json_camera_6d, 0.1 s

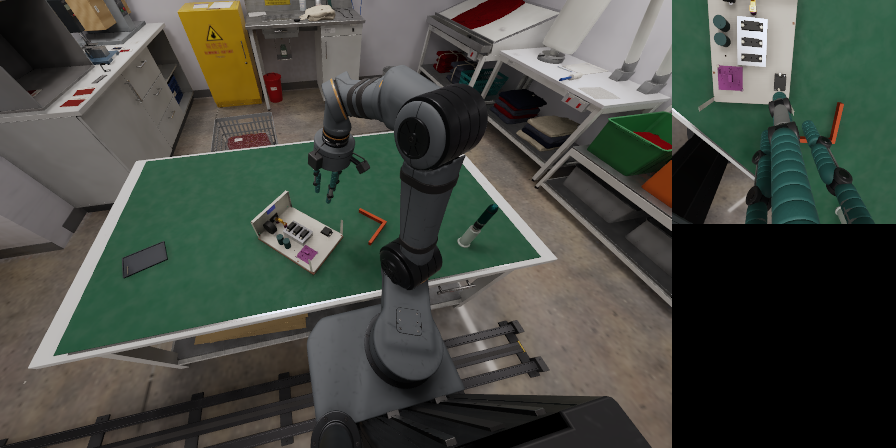R -30 -102 705, -14 52 85, -23 -85 48, 44. Base. Camera 773, 0 -60 -80
{"arm": {"position": [-0.030, -0.102, 0.705], "rotation": [-0.962, 0.131, -0.238, -0.233, -0.847, 0.478], "gripper": 0.044}, "base": [0.000, 0.000, 0.000]}

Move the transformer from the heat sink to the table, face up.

{"arm": {"position": [-0.081, -0.103, 0.707], "rotation": [-0.908, 0.266, -0.324, -0.390, -0.821, 0.417], "gripper": 0.044}, "base": [0.000, 0.000, 0.000]}
